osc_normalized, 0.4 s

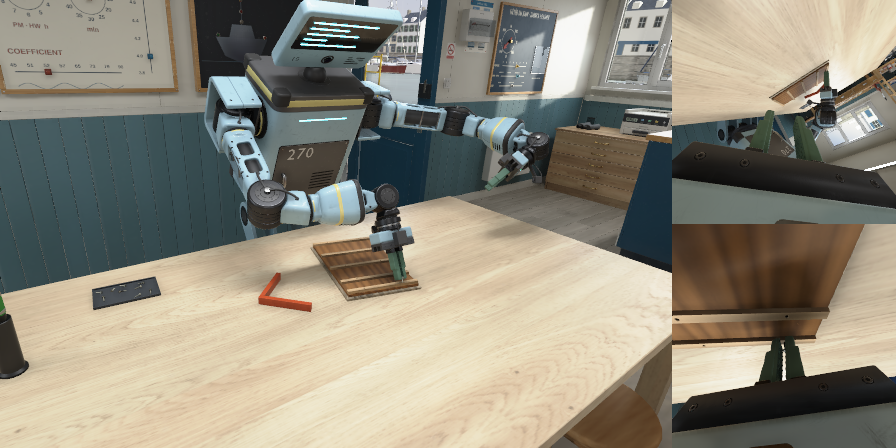R 550 -4 797, 49 -5 -87, 2 100 -4, 6. L 466 456 960, -17 -81 -56, 58 -54 60, 28. Base. Camera 1239 -710 1321, -76 54 -37, 57 82 3

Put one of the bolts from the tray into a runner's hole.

[0.000, -0.004, -0.010, 0.000, 0.000, 0.000, 1.00, 0.000, 0.000, 0.000, 0.000, 0.000, 0.000, 0.49, 0.000, 0.000, 0.000]
